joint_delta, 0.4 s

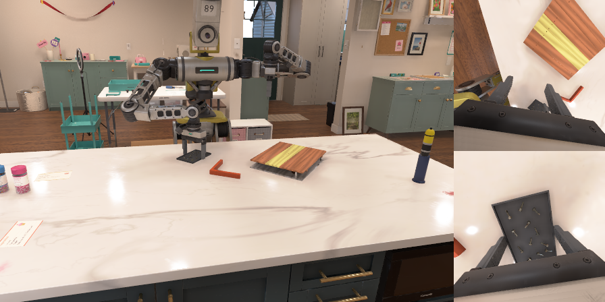R joints 49 35 -74 114 -124 94 118, 344 -104 15, 0 0 -100, -71 -70 0, 96. L joints 91 67 -63 126 -72 112 -48, 320 260 293, 0 0 -100, 93 -36 0, 66. Torso joints 384. Base. Camera 1789 -300 559, -91 22 -34, 23 97 2

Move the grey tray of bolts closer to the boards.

R498500500498497498503514 B500500500
